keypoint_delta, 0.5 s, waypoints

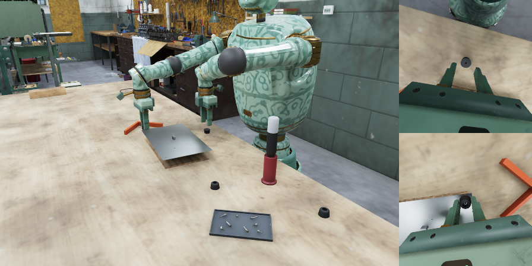R -236 425 1160, 0 100 0, -48 0 88, 26. L 21 435 1223, 0 100 0, 48 0 -88, 42. Base. Camera 1251, -1 37 93, 100 2 0

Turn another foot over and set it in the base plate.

R502503501497501504501500496 L500511500500500501500499501 B500500500
